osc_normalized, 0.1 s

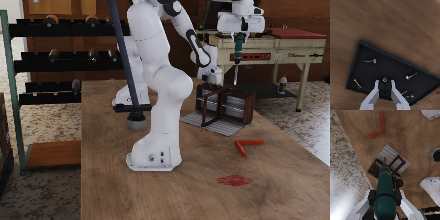R 434 -150 451, 0 0 -100, -97 26 0, 30. L 587 602 15, -1 0 -100, 43 -90 0, 2. Camera -231 -1581 674, 22 91 -34, 98 -22 3

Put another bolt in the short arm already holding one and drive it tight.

[0.002, 0.039, 0.013, 0.000, 0.000, 0.000, 0.99, 0.000, -0.003, 0.034, 0.000, 0.000, 0.000, 1.00]
